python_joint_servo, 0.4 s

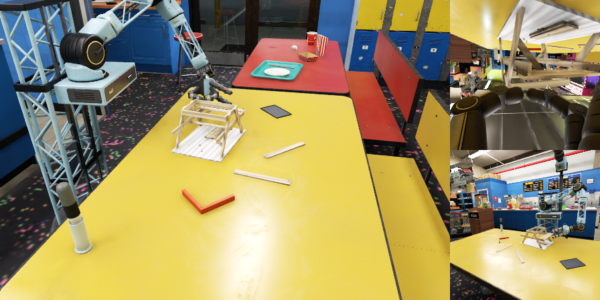R joints -71 64 -28 106 -32 75 61, 508 181 133, 14 -98 -17, 99 14 0, 4, tips 0 -15 158, 30 122 159, 0 13 160, -30 124 157. Torso joints 511. Base. Camera 826 -1326 729, -12 86 -49, 99 14 -1
arm.servo_j([-1.233, 1.115, -0.496, 1.858, -0.558, 1.314, 1.073])
arm.gripper.move(0.004)
arm.move_thumb(0.000, -0.015, 0.158)
arm.move_index(0.030, 0.122, 0.159)
arm.move_middle(0.000, 0.013, 0.160)
arm.move_ring(-0.030, 0.124, 0.157)
torso.move(0.511)
base.move(0.000, 0.000, 0.000)

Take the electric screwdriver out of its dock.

arm.servo_j([-1.248, 1.064, -0.508, 1.867, -0.565, 1.351, 1.048])
arm.move_index(0.030, 0.126, 0.156)
arm.move_middle(0.000, 0.012, 0.160)
arm.move_ring(-0.030, 0.124, 0.158)
